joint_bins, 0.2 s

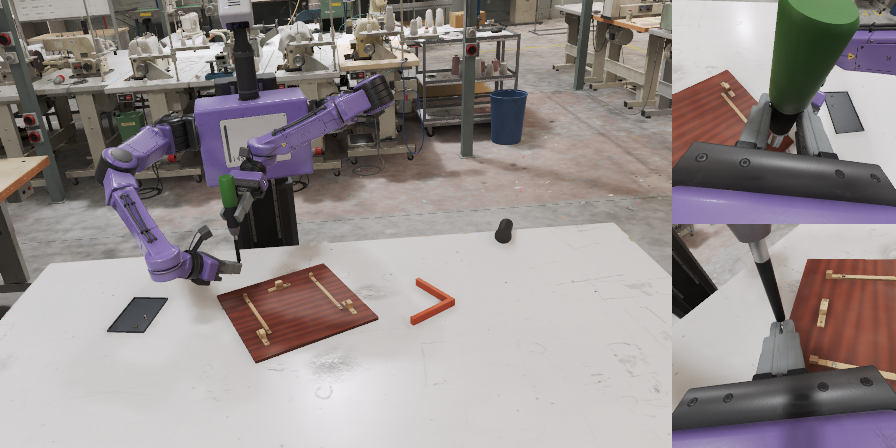R joints 94 30 55 63 23 -101 93, 510 -111 846, -51 72 -47, 82 58 0, 2. L joints 115 20 69 119 21 62 79, 499 -97 990, 73 -48 -49, -55 -83 0, 31. Torso joints 677. Base. Camera 1825 -63 1562, -89 15 -43, 20 98 -7

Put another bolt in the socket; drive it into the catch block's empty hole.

129 129 128 131 126 132 127 43 128 128 128 128 128 128 128 0 128 128 128 128
